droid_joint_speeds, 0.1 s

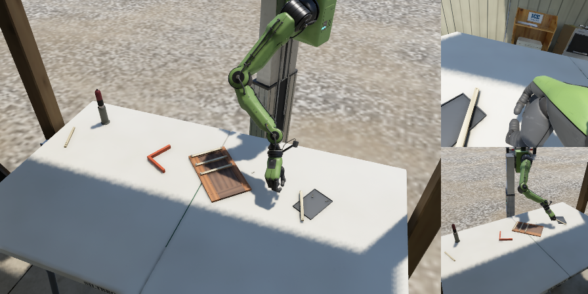R joints -26 46 85 -39 112, 335 -533 59, 36 10 -93, 24 -97 -1, 2, tips 17 34 106, 18 60 108, 7 43 74, -10 40 66. Torso joints 834. Base. Camera 889 -1472 1197, -53 55 -65, 73 69 -1

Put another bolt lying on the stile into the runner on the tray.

[-0.36, 0.22, 0.02, 0.57, -0.22, 0.98, 0.000, 0.000, 0.000, 0.000, 0.000, 0.000, 0.000, 0.000, 0.000, 0.000, 0.000, 0.000, 0.000, 0.000, 0.000, 0.00]
